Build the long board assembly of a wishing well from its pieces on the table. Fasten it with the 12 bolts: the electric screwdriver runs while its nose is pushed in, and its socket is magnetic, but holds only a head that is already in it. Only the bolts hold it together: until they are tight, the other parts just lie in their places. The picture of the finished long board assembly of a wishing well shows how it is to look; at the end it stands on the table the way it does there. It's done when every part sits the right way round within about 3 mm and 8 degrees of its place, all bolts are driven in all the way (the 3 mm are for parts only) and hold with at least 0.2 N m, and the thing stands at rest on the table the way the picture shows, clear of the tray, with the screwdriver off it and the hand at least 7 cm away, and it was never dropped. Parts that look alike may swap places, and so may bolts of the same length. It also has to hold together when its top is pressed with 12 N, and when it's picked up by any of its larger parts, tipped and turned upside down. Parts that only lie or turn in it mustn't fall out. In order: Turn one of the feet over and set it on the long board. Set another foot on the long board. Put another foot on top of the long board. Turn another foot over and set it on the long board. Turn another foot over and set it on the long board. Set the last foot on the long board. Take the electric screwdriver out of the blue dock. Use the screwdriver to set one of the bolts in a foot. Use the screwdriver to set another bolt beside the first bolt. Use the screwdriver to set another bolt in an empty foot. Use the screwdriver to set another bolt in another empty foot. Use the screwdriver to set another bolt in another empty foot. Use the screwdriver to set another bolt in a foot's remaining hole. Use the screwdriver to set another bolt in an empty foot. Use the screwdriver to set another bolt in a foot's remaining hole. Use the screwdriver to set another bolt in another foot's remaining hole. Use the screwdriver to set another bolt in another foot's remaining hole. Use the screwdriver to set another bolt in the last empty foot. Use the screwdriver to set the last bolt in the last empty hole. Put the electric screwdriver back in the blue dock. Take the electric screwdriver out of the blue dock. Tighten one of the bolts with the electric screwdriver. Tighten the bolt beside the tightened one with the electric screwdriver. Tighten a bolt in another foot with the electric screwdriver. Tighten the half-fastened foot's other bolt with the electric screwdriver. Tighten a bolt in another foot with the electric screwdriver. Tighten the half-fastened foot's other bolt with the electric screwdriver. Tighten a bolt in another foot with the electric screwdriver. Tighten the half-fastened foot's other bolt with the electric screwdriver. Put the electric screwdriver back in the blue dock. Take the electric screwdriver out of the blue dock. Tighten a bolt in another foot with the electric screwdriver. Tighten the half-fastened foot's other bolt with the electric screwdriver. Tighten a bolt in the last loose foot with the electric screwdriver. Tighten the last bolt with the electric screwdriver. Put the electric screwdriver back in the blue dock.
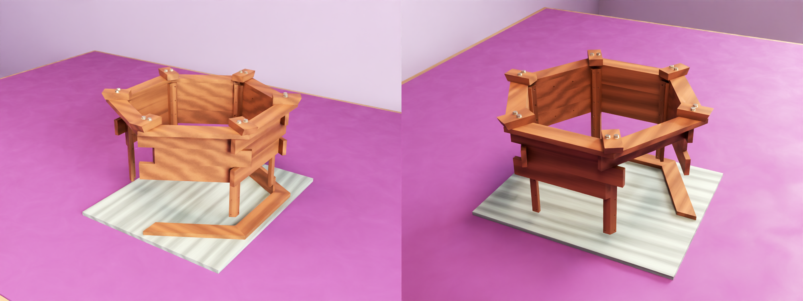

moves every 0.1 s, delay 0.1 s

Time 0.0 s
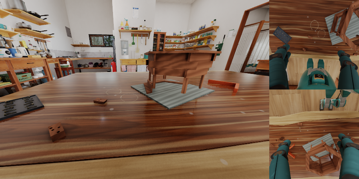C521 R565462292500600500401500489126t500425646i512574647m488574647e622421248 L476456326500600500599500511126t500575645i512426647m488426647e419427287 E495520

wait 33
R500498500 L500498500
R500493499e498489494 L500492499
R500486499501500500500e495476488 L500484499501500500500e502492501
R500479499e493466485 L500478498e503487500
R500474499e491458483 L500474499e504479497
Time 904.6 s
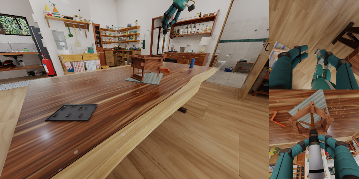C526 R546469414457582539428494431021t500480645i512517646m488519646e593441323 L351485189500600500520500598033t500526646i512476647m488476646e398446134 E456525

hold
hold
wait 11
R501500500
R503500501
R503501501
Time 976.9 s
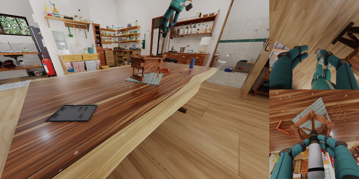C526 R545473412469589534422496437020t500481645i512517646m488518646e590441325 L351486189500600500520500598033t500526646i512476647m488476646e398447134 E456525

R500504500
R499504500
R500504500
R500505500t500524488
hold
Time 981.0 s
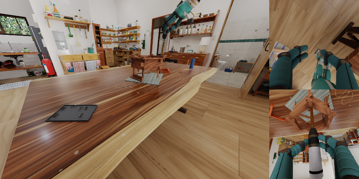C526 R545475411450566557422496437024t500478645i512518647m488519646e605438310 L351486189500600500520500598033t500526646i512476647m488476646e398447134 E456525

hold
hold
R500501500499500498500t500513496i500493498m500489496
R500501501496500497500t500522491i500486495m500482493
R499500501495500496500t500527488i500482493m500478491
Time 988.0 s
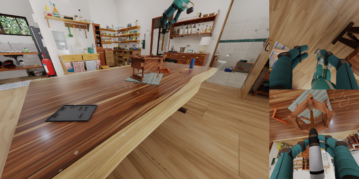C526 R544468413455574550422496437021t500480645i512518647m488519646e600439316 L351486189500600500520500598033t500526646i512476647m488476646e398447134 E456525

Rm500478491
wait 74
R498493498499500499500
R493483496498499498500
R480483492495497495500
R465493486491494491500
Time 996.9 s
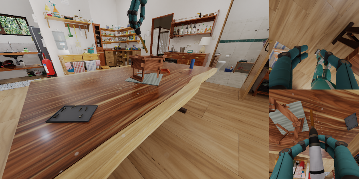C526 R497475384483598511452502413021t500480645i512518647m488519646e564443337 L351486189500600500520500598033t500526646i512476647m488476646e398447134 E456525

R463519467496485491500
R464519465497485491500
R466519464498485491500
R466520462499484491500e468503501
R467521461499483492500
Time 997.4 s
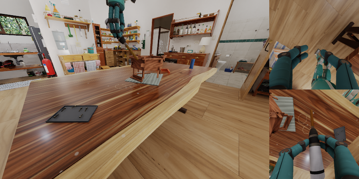C526 R478486365500600503478503402021t500480645i512518647m488519646e546446339 L351487189500600500520500598033t500526646i512476647m488476646e398447134 E456525

R469520460500483492500
R471516459501482493500
R474521458501482493500e468501493
R476521457501481493500e470497491
R478520456501480494500
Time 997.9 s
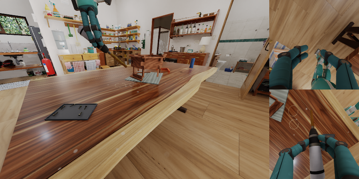C526 R462497343514599507512505401021t500480645i512518647m488519646e528447338 L351485189500600500520500598033t500526646i512476647m488476646e398447134 E456525

R482527454501480493500
R482519453503479495500
R485518452503478496500e469502487
R486518451503477496500e469494484
R489518451503476496500
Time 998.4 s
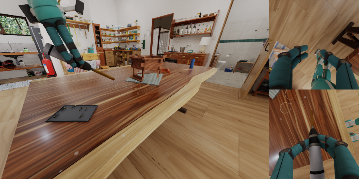C526 R452509318520596518550506414021t500480645i512518647m488519646e511450332 L351486189500600500520500598033t500526646i512476647m488476646e398447134 E456525

R492519450503475496500
R494519451504474497500
R497520451504472498500
R501519455503472498500
R504519459503473498500e479504481
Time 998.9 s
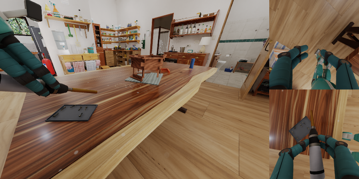C526 R448519292513593534585507448021t500480645i512518647m488519646e495451321 L351485189500600500520500598033t500526646i512476647m488476646e398447134 E456525

R505518466503475499500
R506516472502477500500
R508516480502480500500
R508515487501483500500
R506515492500489500500
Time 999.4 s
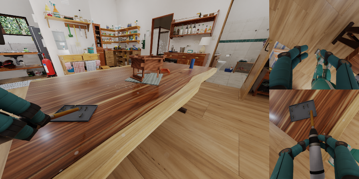C526 R451529275497591542599507491021t500480645i512518647m488519646e486454313 L351486189500600500520500598033t500526646i512476647m488476646e398447134 E456525

R502514496500496500500
R500510498
hold
hold
R500499500
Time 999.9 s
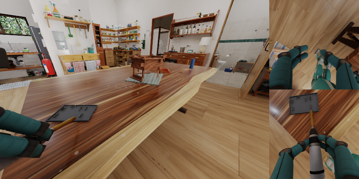C526 R452536272493591542600507501021t500480645i512518647m488519646e485458312 L351486189500600500520500598033t500526646i512476647m488476646e398447134 E456525

hold
hold
hold
hold
hold
hold
hold
hold
hold
hold
hold
hold
hold
hold
hold
hold
hold
hold
hold
hold
hold
hold
hold
hold
hold
hold
hold
hold
hold
hold
hold
hold
hold
hold
hold
hold
hold
hold
hold
hold
hold
hold
hold
hold
Rm500477490
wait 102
R500499501
R499499504
R499499507499500500500
R499500511497500500500
R499500513497500500500
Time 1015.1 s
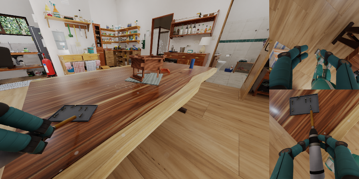C526 R452536274493591541600507501021t500480645i512518647m488519646e486458314 L351486189500600500520500598033t500526646i512476647m488476646e398447134 E456525

R498502511498500500500
R498504509
R499505506
R500504504
R500503504
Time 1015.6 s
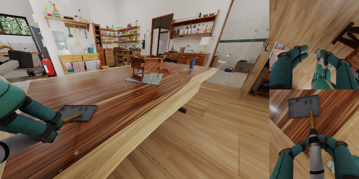C526 R451537279493592538600507501021t500480645i512518647m488519646e491459318 L351486189500600500520500598033t500526646i512476647m488476646e398447134 E456525

R499502504
R499501503
R500501502
R500501502
R500501501
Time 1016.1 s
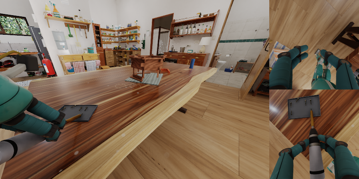C526 R451539281493592538600507501021t500480645i512518647m488519646e491460319 L351486189500600500520500598033t500526646i512476647m488476646e398447134 E456525

R500501501
R500500502499500499500
R500494507493500499500
R499486512486500499500
R499483516484500499500
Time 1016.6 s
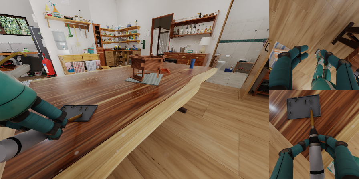C526 R451539283494594534600506500021t500480645i512518646m488519646e494459321 L351486189500600500520500598033t500526646i512476647m488476646e398447134 E456525

R499486515486500499500
R497491510492501499500
R496496505497502500500
R495499503500502500500
R495500504500503500500
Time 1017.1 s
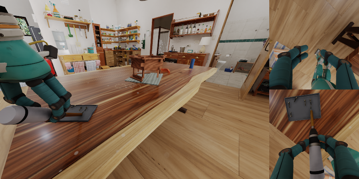C526 R450533289496599515600504498021t500480645i512518646m488519646e505458329 L351486189500600500520500598033t500526646i512476647m488476646e398447134 E456525

R494499506500504500500
R493499508500504500500
R493499509500504500500
R494500509500504500500i500482493
R495499509501503500500e500496500
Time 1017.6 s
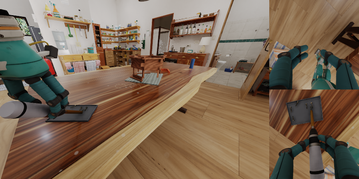C526 R446533292497599515600504491021t500480645i512518646m488519646e504458329 L351486189500600500520500598033t500526646i512476647m488476646e398447134 E456525

R497499508501502500500
R498503502505500500500
R500508495510498500500
R502511492512498500500
R502510493511498500500
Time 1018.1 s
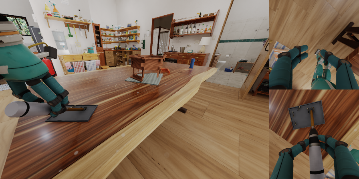C526 R445535294498597523599505490021t500480645i512518647m488519646e501458327 L351486189500600500520500598033t500526646i512476647m488476646e398447134 E456525

R502509495510498500500
R502508496508498500500
R501505498504499500500
hold
hold
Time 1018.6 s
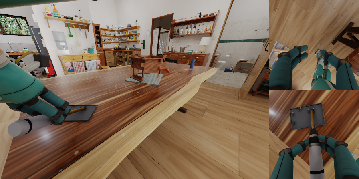C526 R446539292497592538600506494021t500480645i512518647m488519646e495459322 L351486189500600500520500598033t500526646i512476647m488476646e398447134 E456525

hold
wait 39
R500499501
R501499502
R501499502
R500499502
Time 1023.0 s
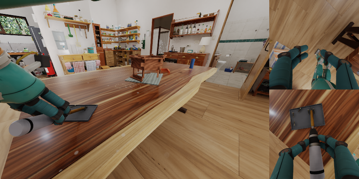C526 R446539293497592538600506494021t500480645i512518647m488519646e495459322 L351486189500600500520500598033t500526646i512476647m488476646e398447134 E456525

R499499502
R500500502
R500500502
hold
R500499502
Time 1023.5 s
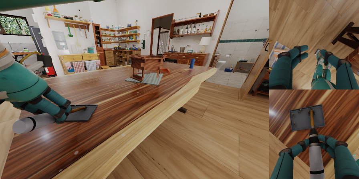C526 R446539294497593538600506494021t500480645i512518646m488519646e496459323 L351486189500600500520500598033t500526646i512476647m488476646e398447134 E456525

hold
R500500501
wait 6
R500500502
hold
R500501502501501501500
R500502501
R500503500502500500500
R500504500503501503500
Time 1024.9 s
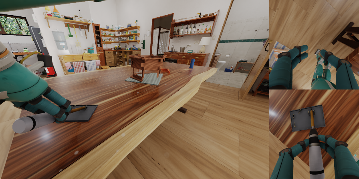C526 R446539294496592538599507493021t500480645i512518646m488519646e496459323 L351486189500600500520500598033t500526646i512476647m488476646e398447134 E456525

R501505500504504508500
R501506500505503506500
R500505500504499498500
R499504501504496490500
R499503501503495486500
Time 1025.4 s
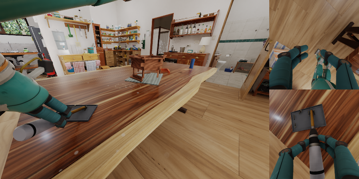C526 R446542293492589544599513492021t500480645i512518646m488519646e493461321 L351486189500600500520500598033t500526646i512476647m488476646e398447134 E456525

R499503501503496490500
R500504501504500500500
R501506501505502506500
R501507501505502507500
R501506501504502505500
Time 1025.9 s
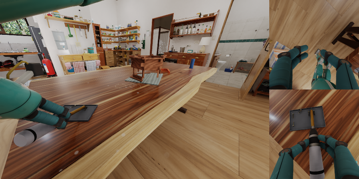C526 R445544293498586550600504496021t500480645i512518646m488519646e489462317 L351486189500600500520500598033t500526646i512476647m488476646e398447134 E456525

hold
R500501502
R500499500
R501497499
R501496497e497494497
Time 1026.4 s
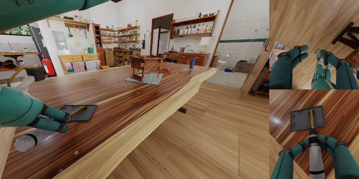C526 R446545292495585553599509494021t500480645i512518646m488519646e488463316 L351486189500600500520500598033t500526646i512476647m488476646e398447134 E456525

R500494494
R498493491
R495492488
R493492485
R493493487
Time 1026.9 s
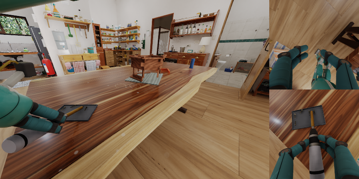C526 R445542288495585553599509494021t500480645i512518646m488519646e485461313 L351486189500600500520500598033t500526646i512476647m488476646e398447134 E456525

R495496493
hold
R500500500
hold
hold
hold
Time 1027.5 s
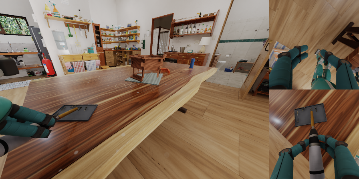C526 R443540285496585553599509494021t500480645i512518646m488519646e483460311 L351486189500600500520500598033t500526646i512476647m488476646e398447134 E456525

hold
hold
hold
hold
hold
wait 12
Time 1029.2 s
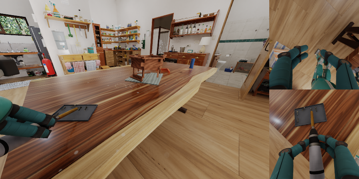C526 R443540285495585553599509494021t500480645i512518646m488519646e483460311 L351486189500600500520500598033t500526646i512476647m488476646e398447134 E456525

hold
hold
hold
hold
hold
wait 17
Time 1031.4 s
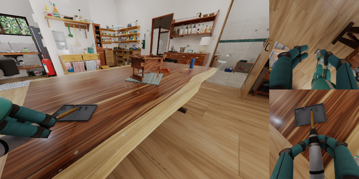C526 R443540285496585553599509494021t500480645i512518646m488519646e483460311 L351486189500600500520500598033t500526646i512476647m488476646e398447134 E456525

hold
hold
hold
hold
hold
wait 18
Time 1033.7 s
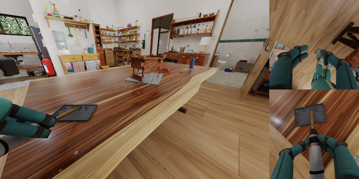C526 R443540285495585553599509494021t500480645i512518646m488519646e483460311 L351486189500600500520500598033t500526646i512476647m488476646e398447134 E456525

hold
hold
hold
hold
hold
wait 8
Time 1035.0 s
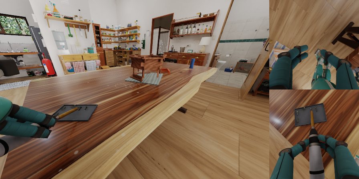C526 R443540285496585553599509494021t500480645i512518646m488519646e483460311 L351486189500600500520500598033t500526646i512476647m488476646e398447134 E456525

hold
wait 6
R500495500
R499485502499502500500
R497473506497506500500
R495464515494511500500
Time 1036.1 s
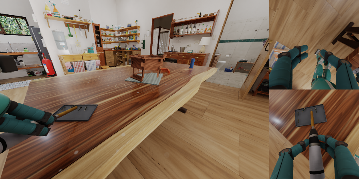C526 R443538285496585553599509493021t500480645i512518646m488519646e484459311 L351486189500600500520500598033t500526646i512476647m488476646e398447134 E456525

R496460525491516501500
R500462535489519502500
R504466542488521503500
R506470547489521503500
R508473548490520504500
